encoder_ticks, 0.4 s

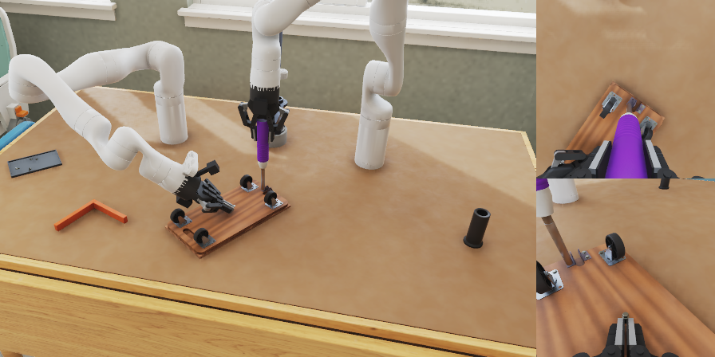R joints -29 82 -69 103 35 37 72, 430 -37 40, -26 72 -64, 94 34 0, 2. L joints 13 22 -48 109 20 55 110, 305 39 203, 2 -4 -100, 0 100 -4, 36. Camera 1430 303 868, -80 -18 -57, -22 98 0
1718,2985,1258,3217,2443,2471,2871,2,2194,2300,1497,3284,2276,2678,3300,36

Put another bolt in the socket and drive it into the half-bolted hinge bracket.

1720,2990,1264,3217,2447,2466,2873,0,2186,2295,1492,3282,2270,2681,3307,27
